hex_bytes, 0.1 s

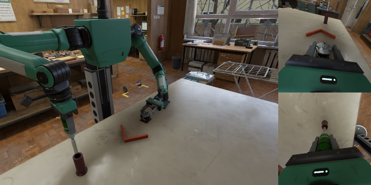R -261 360 445, 0 100 0, -73 0 69, 37. L 35 548 812, -61 19 -77, -78 0 63, 56. Base. Camera 602, -1 45 89, 100 2 0

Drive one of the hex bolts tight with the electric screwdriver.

800800800800800800C0F800800800800800800945800800800
